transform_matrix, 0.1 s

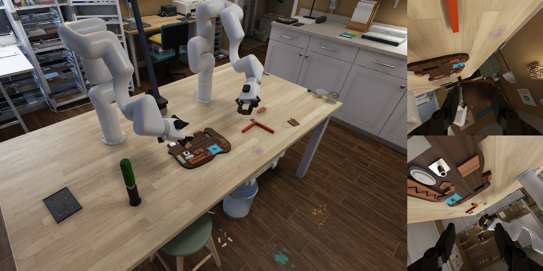R 421 -110 155, -4 83 -55, -83 28 48, 67. L 466 251 152, 40 -75 -52, 90 23 37, 55. Camera 1099 -630 826, -57 53 -63, 66 75 2
right matrix: -0.550 -0.834 -0.040 0.421 -0.478 0.276 0.834 -0.110 -0.684 0.478 -0.551 0.155; gripper: 0.067
left matrix: 0.158 0.903 0.400 0.466 0.617 0.226 -0.754 0.251 -0.771 0.366 -0.522 0.152; gripper: 0.055

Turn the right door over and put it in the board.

right matrix: -0.798 -0.601 -0.043 0.416 -0.270 0.293 0.917 -0.121 -0.539 0.744 -0.396 0.165
left matrix: 0.127 0.939 0.320 0.458 0.477 0.225 -0.849 0.198 -0.869 0.260 -0.420 0.163; gripper: 0.044
